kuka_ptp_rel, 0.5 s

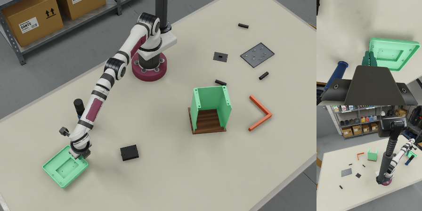R joints 61 76 32 -41 92 -95, 223 -512 800, -23 -4 -97, 18 -98 0, 2. Camera 899 -643 2135, -43 33 -84, 61 79 0

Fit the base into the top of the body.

PTP_REL {A1 -2.79, A2 -18.67, A3 27.87, A4 4.47, A5 -13.72, A6 -0.74}
GRIP(0.4)
